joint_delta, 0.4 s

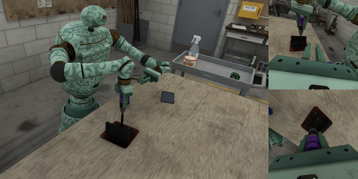R joints 113 44 -91 92 136 -117 30, 559 -242 192, 0 0 -100, 84 -54 0, 35. L joints 70 25 -51 84 148 -81 137, 528 -14 214, -26 -94 -21, -96 26 0, 17. Torso joints 216. Base. Camera 1030 -970 784, -43 75 -50, 84 53 9

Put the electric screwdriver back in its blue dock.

R531495495493538476513490 L500501500502500501500500 B500500500
